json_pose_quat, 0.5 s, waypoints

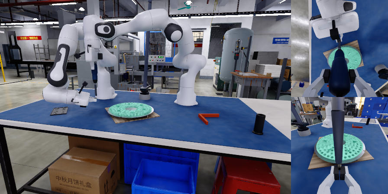R 493 -209 105, -46 87 -17, 88 47 0, 2. L 488 -202 306, 0 1 -100, -96 -26 0, 36. Camera 1406 326 380, -95 -21 -24, -22 97 1
{"right": {"position": [0.493, -0.209, 0.105], "rotation": [0.552, -0.394, -0.655, -0.332], "gripper": 0.002}, "left": {"position": [0.488, -0.202, 0.306], "rotation": [0.003, -0.795, 0.606, 0.002], "gripper": 0.036}}

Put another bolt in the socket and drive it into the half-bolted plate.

{"right": {"position": [0.494, -0.209, 0.105], "gripper": 0.000}, "left": {"position": [0.489, -0.202, 0.300], "rotation": [0.003, -0.795, 0.607, 0.002], "gripper": 0.027}}
